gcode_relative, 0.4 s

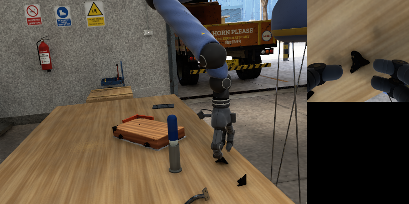R 567 13 800, 0 0 -100, -78 -63 0, 45, tips 0 -35 159, 15 32 160, -15 32 160. Base. Camera 1111 776 1222, -35 -91 -23, -92 37 -8

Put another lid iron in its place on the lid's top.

G91 G1 X1.0 Y0.6 Z-9.4 A-0.4 B0.4 C0.0 S27.3
M100 (thumb) 0.0 4.1 -1.2
M100 (index) 0.0 -3.3 -0.1
M100 (middle) 0.0 -3.2 -0.1
